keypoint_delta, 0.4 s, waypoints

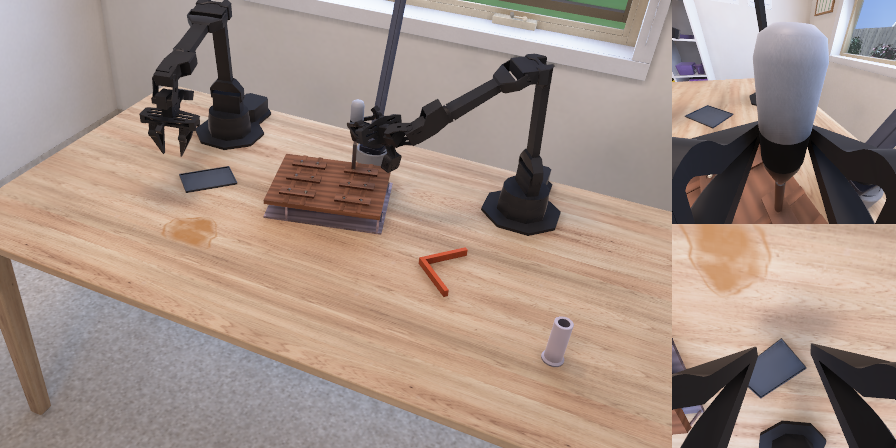R -389 929 1577, 0 100 0, -97 0 24, 48. L 89 879 1665, -67 26 70, 72 0 69, 36. Camera 1085, 2 59 81, 100 -4 0

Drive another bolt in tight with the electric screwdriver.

R500500500496500501505500499 L501500498493499494507499509
